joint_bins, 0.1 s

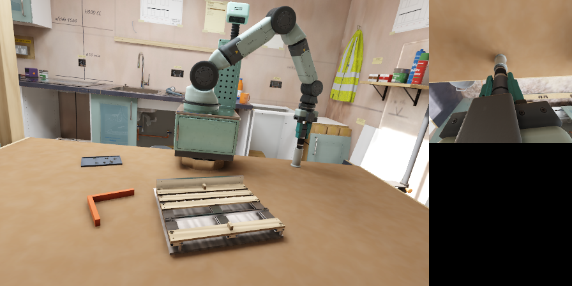R joints -90 43 10 103 -13 35 101, -61 459 914, 1 1 -100, 13 -99 0, 31. Camera 1062 -43 1160, -96 8 -27, 5 99 11

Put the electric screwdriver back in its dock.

128 128 128 128 128 128 128 146
